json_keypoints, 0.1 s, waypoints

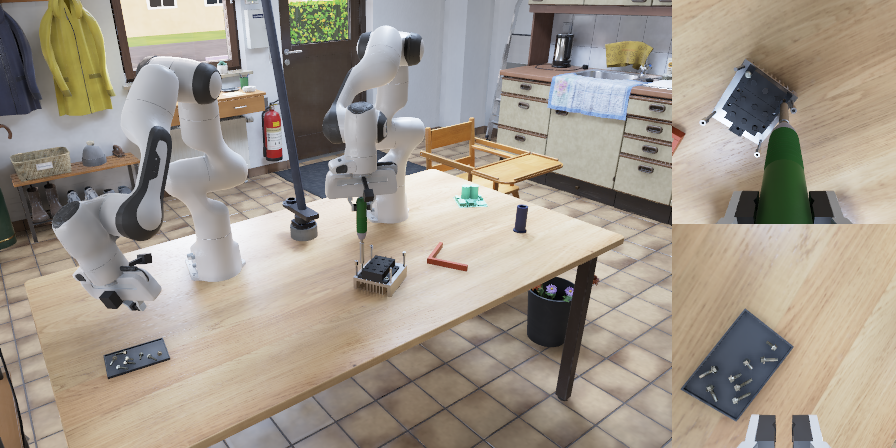R 384 -684 164, 1 34 -94, 83 52 20, 10. L 424 -47 267, 1 -1 -100, -42 -91 0, 30. Camera 1548 -870 845, -76 50 -41, 56 83 -3
{"right": {"points": [382.9, -724.7, 276.5, 371.9, -691.4, 160.7, 396.7, -675.9, 166.7]}, "left": {"points": [422.4, -45.7, 387.4, 413.1, -69.4, 267.5, 434.0, -23.7, 267.4]}}

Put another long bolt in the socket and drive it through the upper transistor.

{"right": {"points": [365.2, -745.7, 223.9, 348.8, -759.6, 104.9, 368.8, -737.3, 103.3]}, "left": {"points": [423.9, -45.9, 388.5, 419.4, -55.9, 268.6, 427.7, -37.5, 268.5]}}
